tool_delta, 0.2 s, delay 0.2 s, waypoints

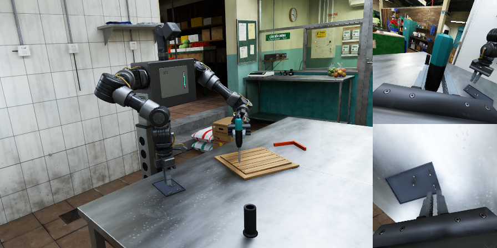R -117 528 1084, 2 100 1, 43 0 -90, 10. L 217 397 1243, -19 1 -98, -98 0 19, 32. Base. Camera 588, -2 25 97, 100 7 0

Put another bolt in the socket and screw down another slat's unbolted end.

R498501517500498500500 L496501500501501500468 B500500501
